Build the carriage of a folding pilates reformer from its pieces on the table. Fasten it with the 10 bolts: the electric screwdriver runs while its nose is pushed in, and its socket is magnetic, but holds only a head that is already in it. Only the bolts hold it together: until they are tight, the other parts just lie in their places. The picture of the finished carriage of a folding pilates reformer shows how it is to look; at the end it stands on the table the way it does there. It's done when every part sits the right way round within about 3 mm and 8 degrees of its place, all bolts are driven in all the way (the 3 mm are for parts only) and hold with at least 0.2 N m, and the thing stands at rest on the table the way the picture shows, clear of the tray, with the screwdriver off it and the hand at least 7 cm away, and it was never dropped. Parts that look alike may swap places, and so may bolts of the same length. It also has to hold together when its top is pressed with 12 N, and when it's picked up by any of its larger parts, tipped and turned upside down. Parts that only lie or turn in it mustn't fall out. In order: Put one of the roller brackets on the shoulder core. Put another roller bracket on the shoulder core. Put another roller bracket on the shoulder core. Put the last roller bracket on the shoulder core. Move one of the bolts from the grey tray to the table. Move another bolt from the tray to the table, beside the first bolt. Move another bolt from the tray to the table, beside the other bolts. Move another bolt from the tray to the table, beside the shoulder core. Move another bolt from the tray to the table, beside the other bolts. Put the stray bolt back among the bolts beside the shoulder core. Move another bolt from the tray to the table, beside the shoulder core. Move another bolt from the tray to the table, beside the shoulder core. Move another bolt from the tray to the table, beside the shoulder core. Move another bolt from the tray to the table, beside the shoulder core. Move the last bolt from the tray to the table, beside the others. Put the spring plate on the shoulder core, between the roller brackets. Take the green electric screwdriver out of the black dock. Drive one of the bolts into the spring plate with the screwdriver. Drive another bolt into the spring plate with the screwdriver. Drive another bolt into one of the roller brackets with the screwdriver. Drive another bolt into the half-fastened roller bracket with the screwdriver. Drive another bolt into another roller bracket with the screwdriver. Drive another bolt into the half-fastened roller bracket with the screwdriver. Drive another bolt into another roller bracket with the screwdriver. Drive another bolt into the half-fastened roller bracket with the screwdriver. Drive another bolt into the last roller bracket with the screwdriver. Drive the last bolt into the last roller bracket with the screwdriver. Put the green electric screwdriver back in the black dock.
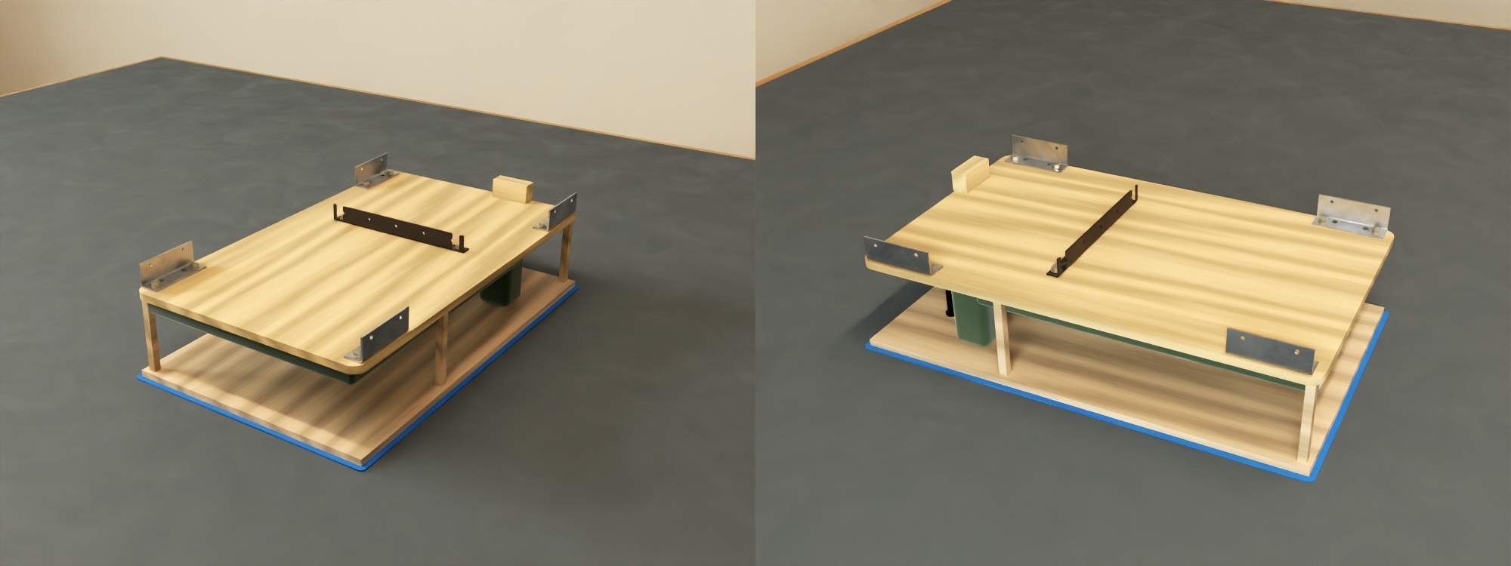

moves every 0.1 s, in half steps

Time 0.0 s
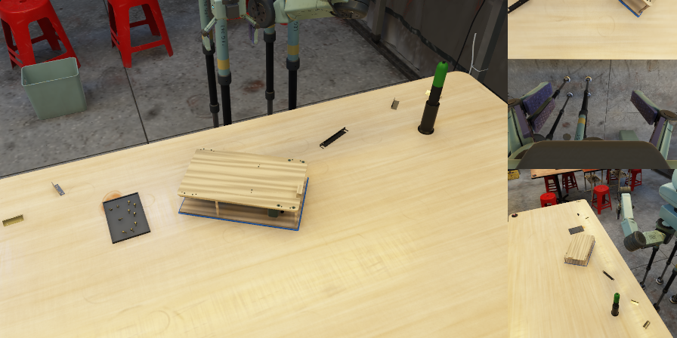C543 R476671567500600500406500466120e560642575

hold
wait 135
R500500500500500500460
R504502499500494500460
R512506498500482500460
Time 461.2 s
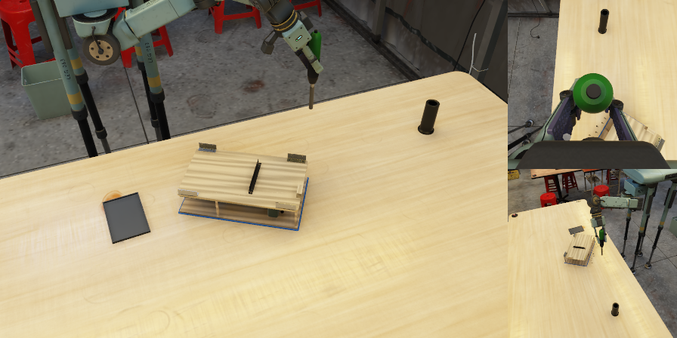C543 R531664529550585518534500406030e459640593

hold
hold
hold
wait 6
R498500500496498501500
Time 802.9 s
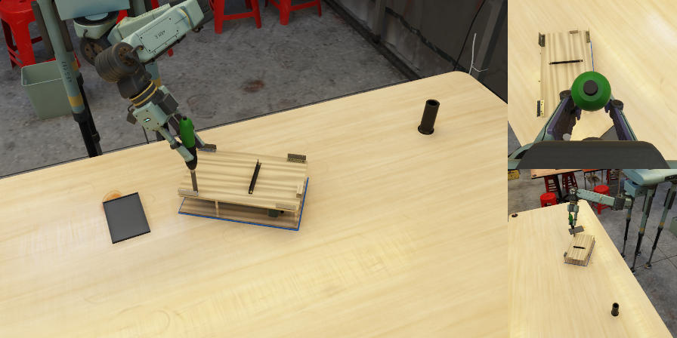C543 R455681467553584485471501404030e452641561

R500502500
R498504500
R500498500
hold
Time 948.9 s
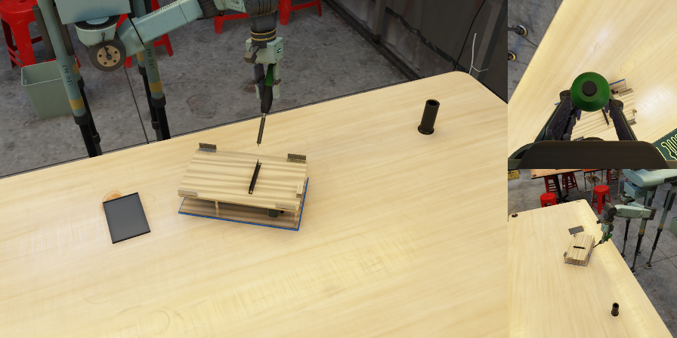C543 R502688534508598484585485450030e460660619

R538426449506548473500
R537440433507548472500
R530460414509548472500
R526478400509546472500
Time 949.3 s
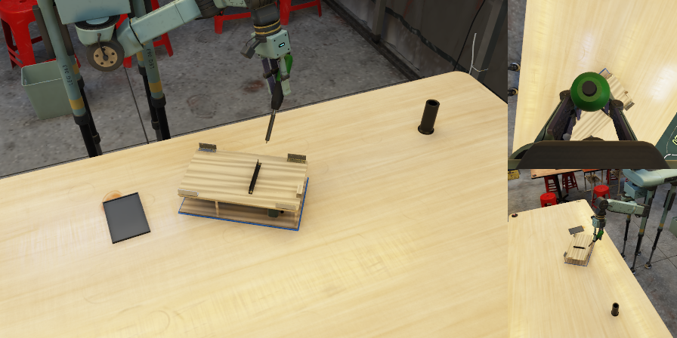C543 R510675518522596485555475420030e461652605

R520486391510544474500
R518488389512542474500
R515486386514544473500
R515486388516544473500
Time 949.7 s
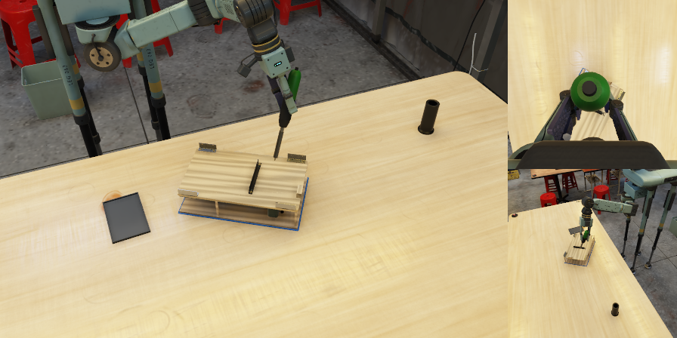C543 R514673495534593485523476406030e460649585

R515488384516544475500
R513494384518542475500
R507496383518540475500
R502496382518540473500
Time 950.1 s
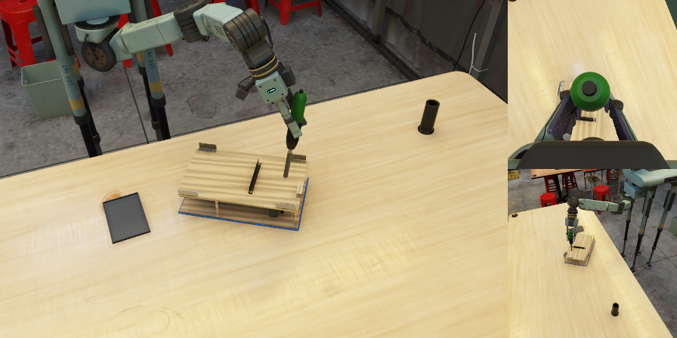C543 R516671471545588486491489401030e454648560

R499498397516534477500
R496504417515528479500
R496508442512520486500
R498512462509512490500
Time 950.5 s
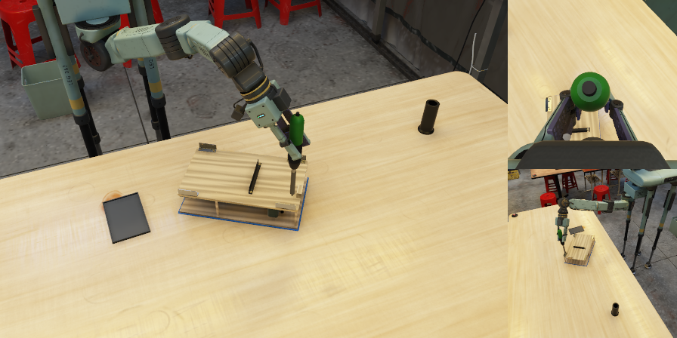C543 R515672457552584485473500404030e444650541

R499512480503506495500
R501512492
R500508500
R500506502
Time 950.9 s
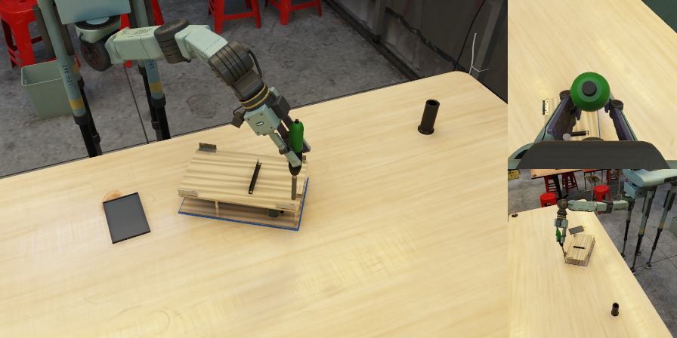C543 R515675454553583485470502404030e443652540

hold
hold
hold
hold
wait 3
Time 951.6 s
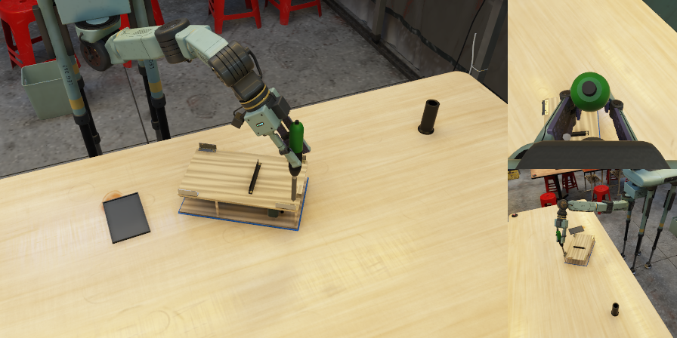C543 R515675454553583485470502404030e444652540

hold
hold
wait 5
R498500500
R500504500
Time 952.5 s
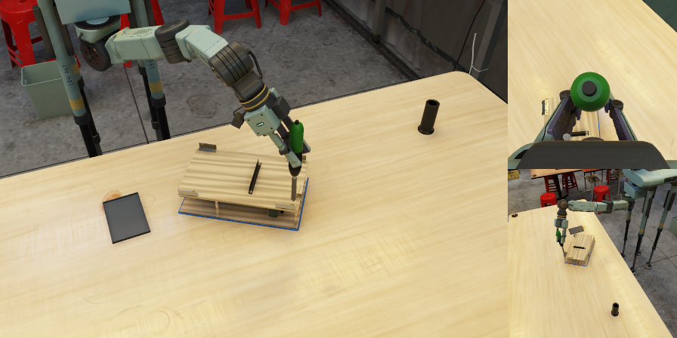C543 R515675454553583485470502404030e444652540

R500508502
R500510502
R500510502
R500508502
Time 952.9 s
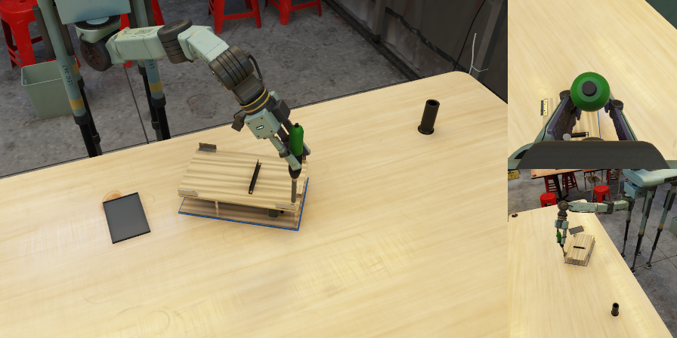C543 R515678454553583485470502404030e445653541

R500506500
R500504498
hold
R498500500
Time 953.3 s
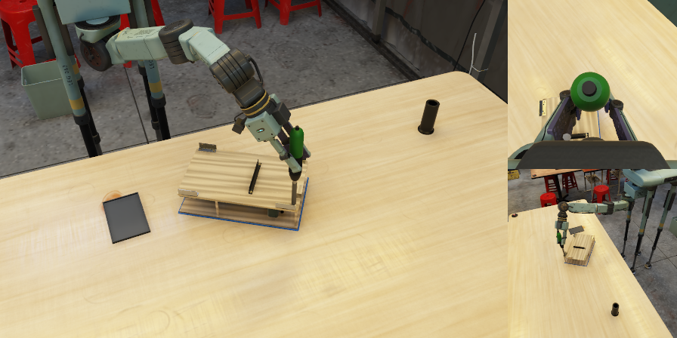C543 R515679454553583485471502404030e446653542

hold
hold
R500498500
hold
hold
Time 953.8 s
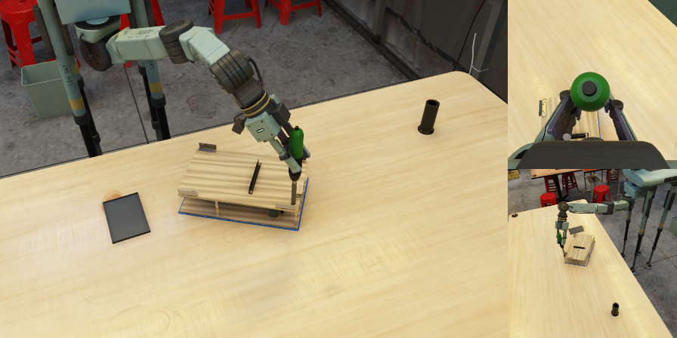C543 R515679454553583485471502404030e446654542

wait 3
R498500500
R500502500
R500504500
R500506500
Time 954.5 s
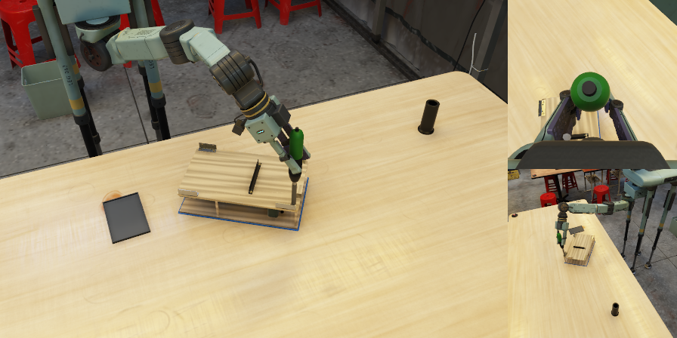C543 R515680454553583485471502404030e446654542

R500506500
R500506500
R498506500
hold
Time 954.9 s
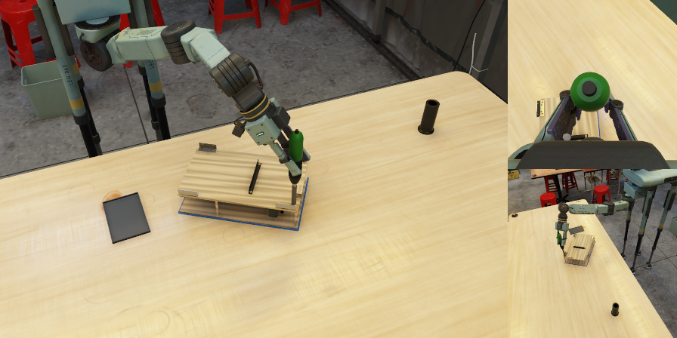C543 R515681454554583485470502404030e447654543

R500498500
hold
R500498500500500500500
hold
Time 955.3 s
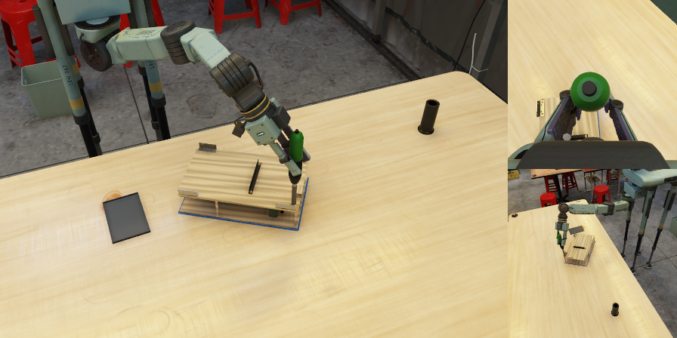C543 R515681454553583485470502404030e447654543

hold
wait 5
R498500500
hold
hold
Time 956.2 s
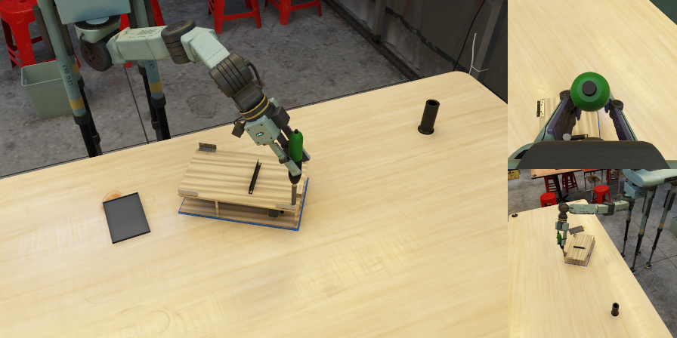C543 R515681454554583485470502404030e447654543

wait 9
R500502500
hold
hold
R500504500
R500508498
R502510498
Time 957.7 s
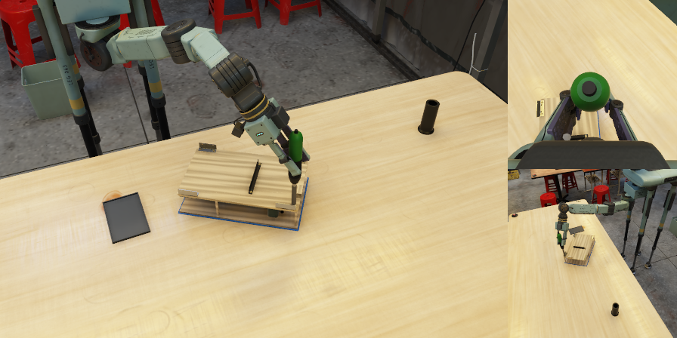C543 R515681454554583485470502404030e447654543

R502510498
R500510500
R500512500
R502512498
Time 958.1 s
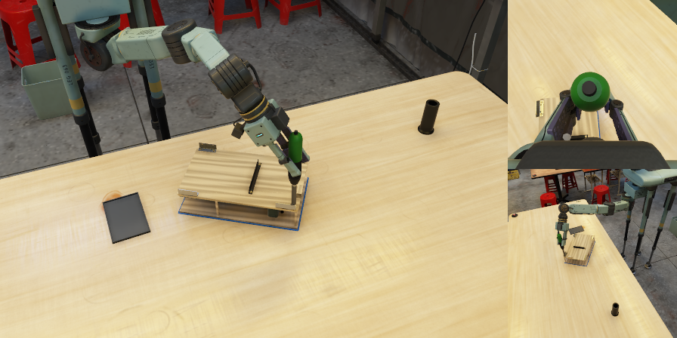C543 R515682454554583485471502404030e447655543

R502512498
hold
R502512498
hold
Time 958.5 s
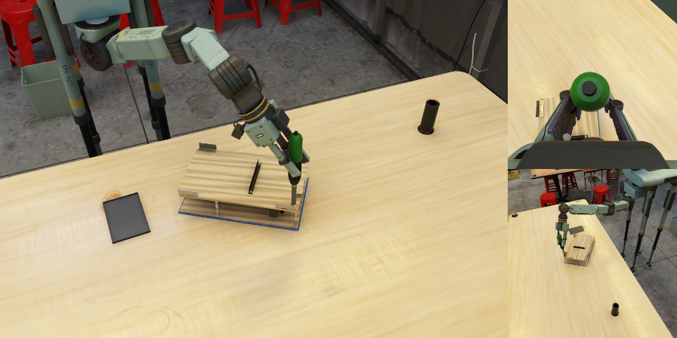C543 R515682454554583485471502404030e447655543

hold
hold
hold
R500510498
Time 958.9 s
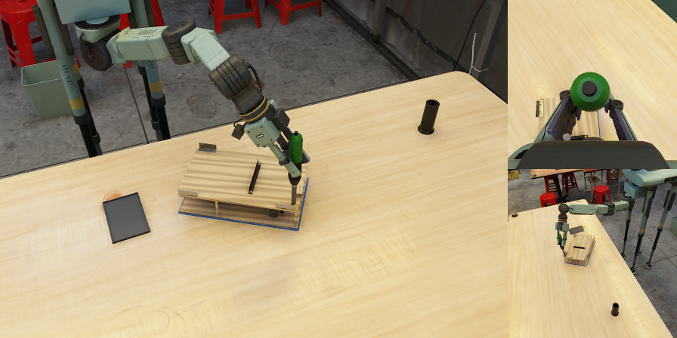C543 R515682454554583485471502404030e447655543

hold
hold
R502512500
hold
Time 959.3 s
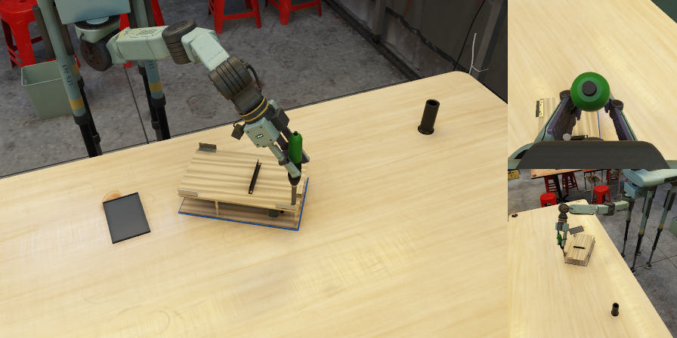C543 R515683454554583485471502404030e447655543

hold
R502510498
hold
hold
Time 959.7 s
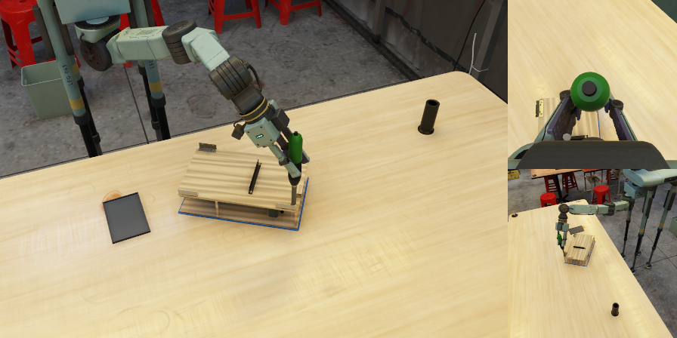C543 R515683454554583485471502404030e447655543

hold
R502512498
hold
hold
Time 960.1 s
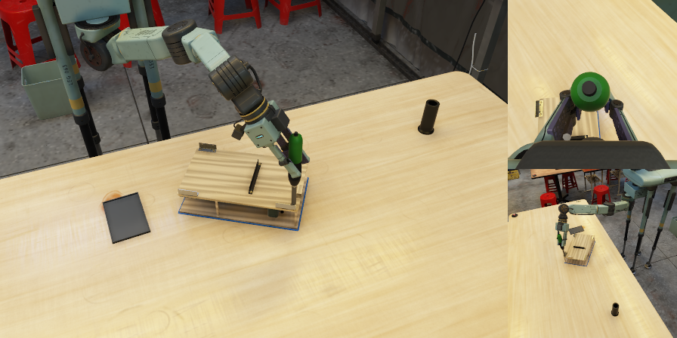C543 R515683454554583485471502404030e447655543

hold
R500512500
hold
hold
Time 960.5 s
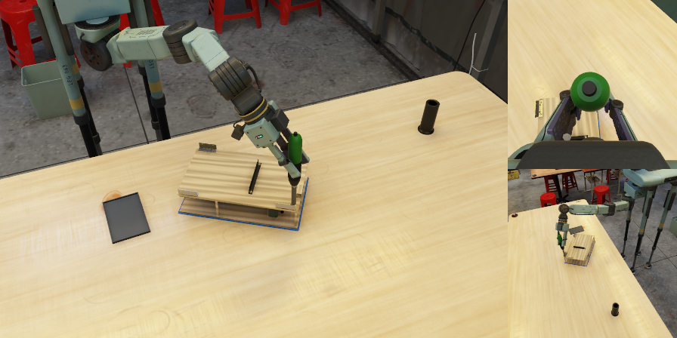C543 R515683454554583485471502404030e448655544

R502512498
hold
hold
hold
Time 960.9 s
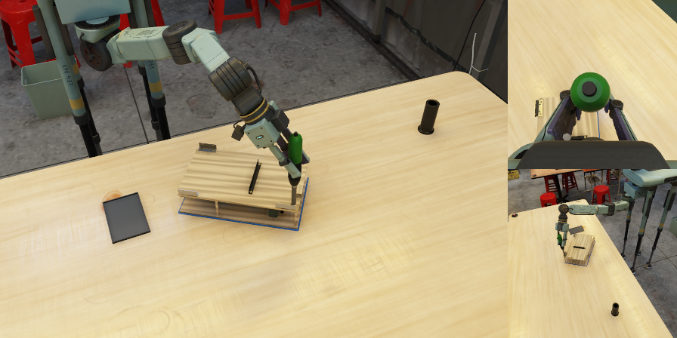C543 R515683454554583486472502404029e448655543

hold
hold
hold
hold
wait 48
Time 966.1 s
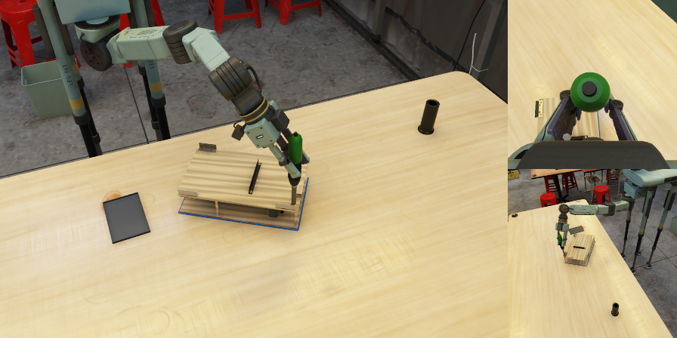C543 R515683454554583485471502404029e448655544

hold
hold
hold
hold
R502510498
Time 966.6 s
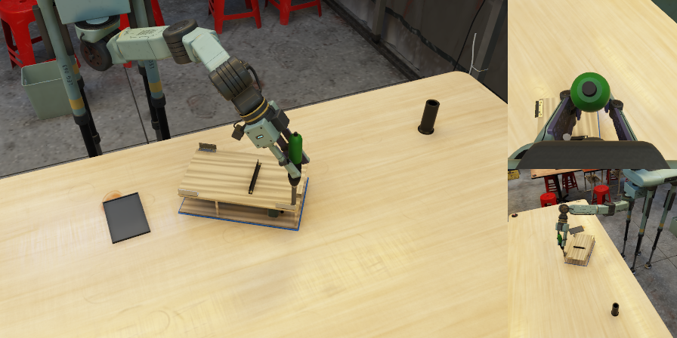C543 R515683454554583485471502404029e448655544

R502506498
R502502498
R502496500
R502486500
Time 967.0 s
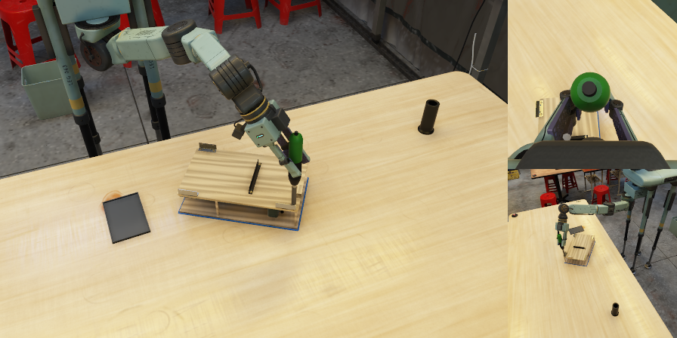C543 R515682454554583485470502404029e447655543

R502476500
R500458500
R496446499
R498450500
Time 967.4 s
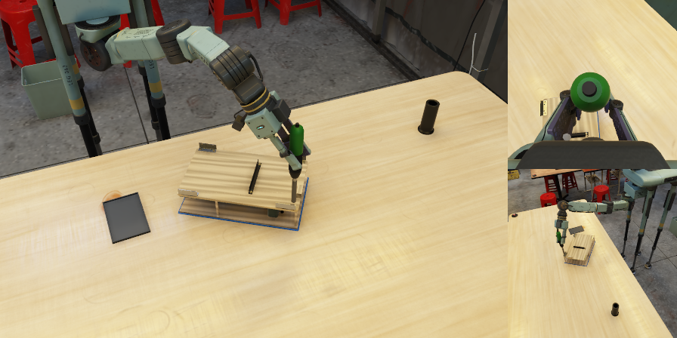C543 R515676454553583485470502405029e444652540

R498454500
R500460502
R498468500
R500484500
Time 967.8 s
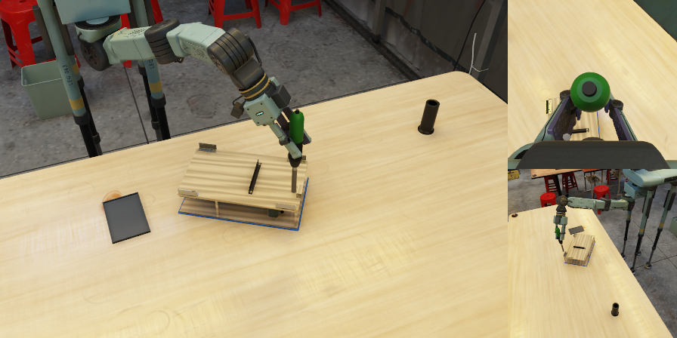C543 R515668454553583485470502405029e438650535

hold
hold
hold
R498498500
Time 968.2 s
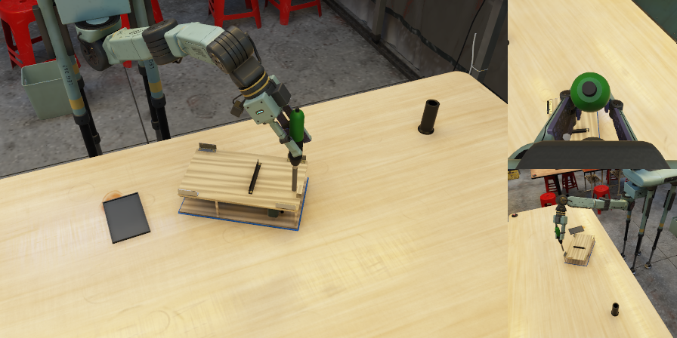C543 R515667454553583485470502404029e437649534

hold
hold
R500498500
hold
hold
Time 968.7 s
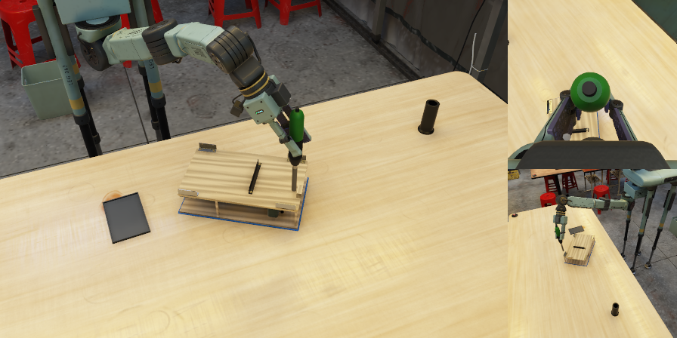C543 R515667454553583485470502404029e437649534

hold
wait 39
B500504500
B500509500
B500515500
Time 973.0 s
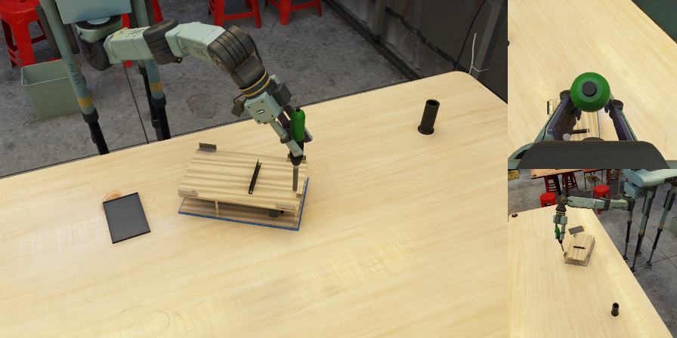C543 R516667454554583485470502404029e438649534

B500520500
B500526500
B499531500
B499535499
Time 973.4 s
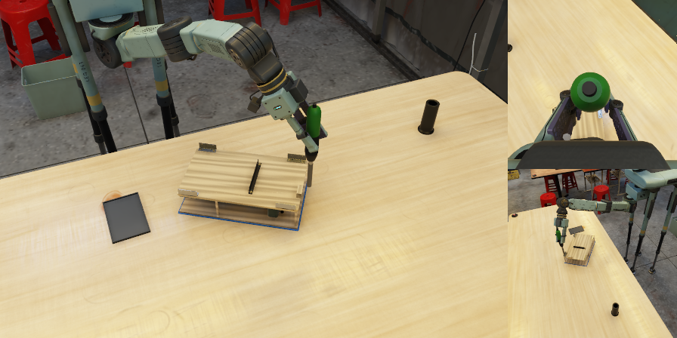C543 R524667457553583485470502404029e448649538

B500538499
B500541500
B500543500
B499544500
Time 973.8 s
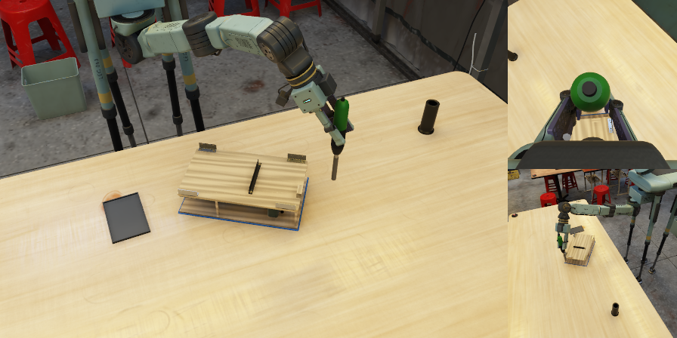C543 R542667464553583485470502405029e463649544

B499544499
B500544499
B500543500
B500541500
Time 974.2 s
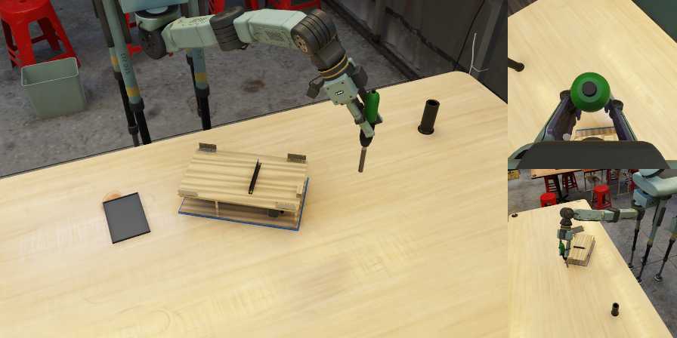C543 R558667470553583485470502405029e480649550

B499539500
B499535500
B500531500
B500526499
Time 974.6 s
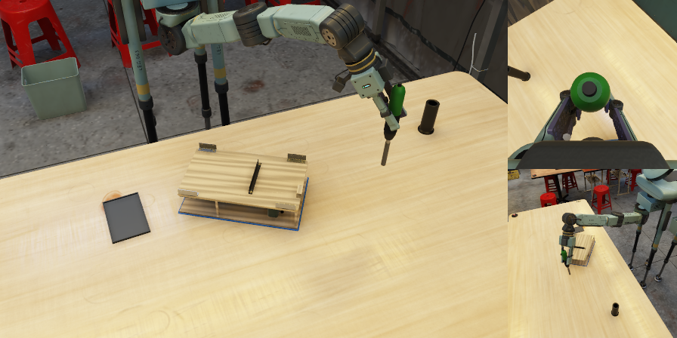C543 R572667475553583485470502405029e494649555

B500521499
B500516500
B500511500
hold
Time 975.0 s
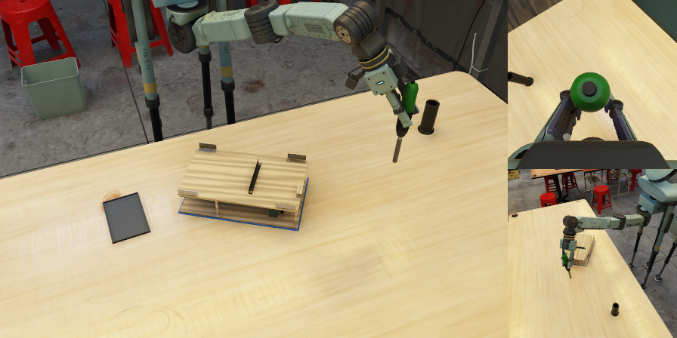C543 R579667477553583485470502405029e501649557

hold
hold
hold
hold
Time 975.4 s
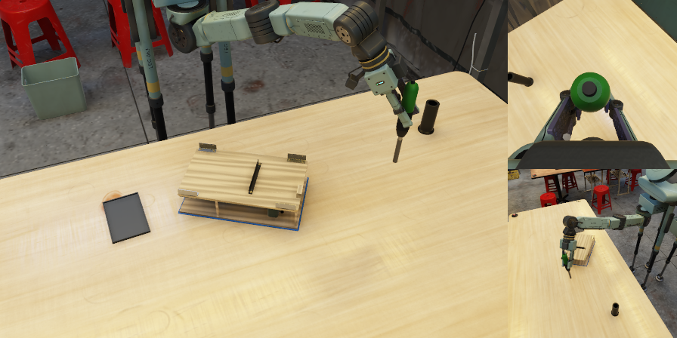C543 R578667477553583485470502405029e501649557

hold
hold
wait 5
R504498510
R510498523500498500500
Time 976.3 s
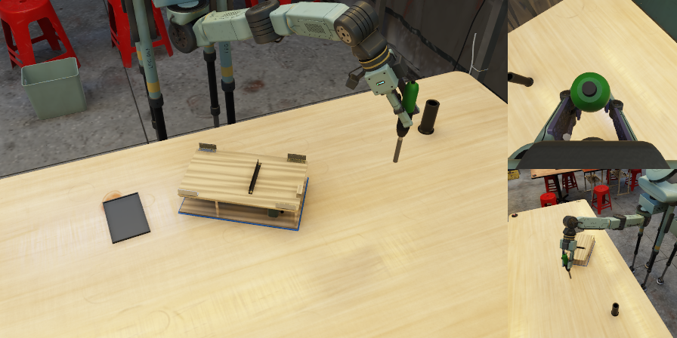C543 R579667477553583485470502405029e502649558

R521496543
R532496557500496500500
R543498576500494500500
R553500588500494502500
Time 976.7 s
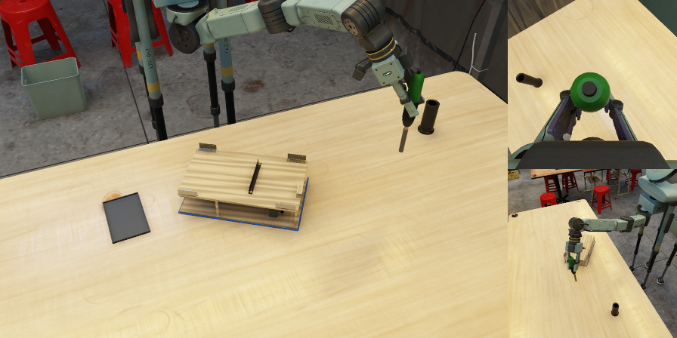C543 R585667488554583486473502404029e511648571

R557498600500494502500
R556496602500494502500
R554494602500494500500
R555494600500494500500
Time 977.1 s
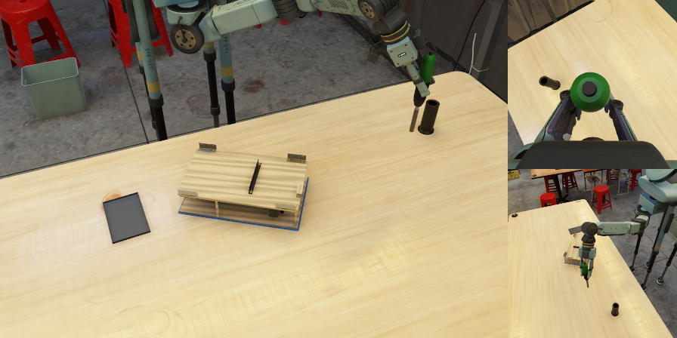C543 R597667509554583489477502403029e519647588

R558496604500492500500
R558498606500492500500
R558498606500494500500
R553496597500494500500
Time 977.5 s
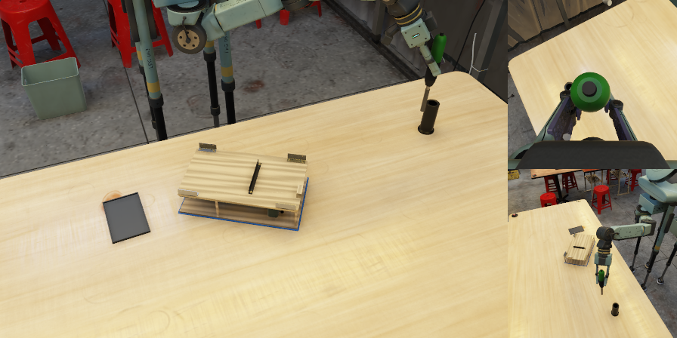C543 R609667530555583491481502402029e522647602

R545496588
R537498575502496500500
R530500560
R523502543
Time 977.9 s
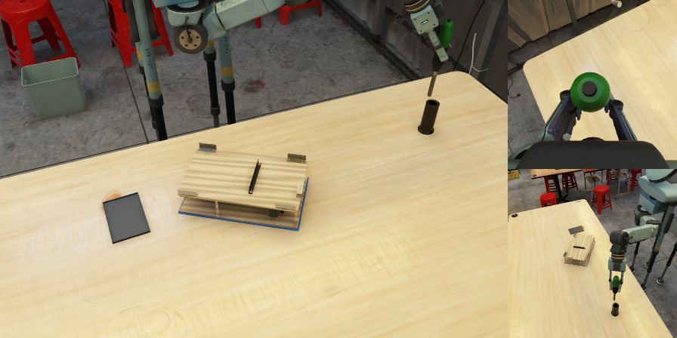C543 R617667546555583493484502401029e524647610

R515502528
R511500516
R506498509
hold
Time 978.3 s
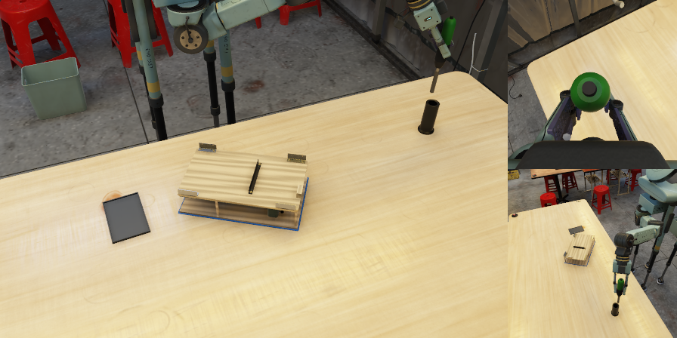C543 R620667551555583493484502401029e524648612

hold
hold
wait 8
R500500498
R502504498
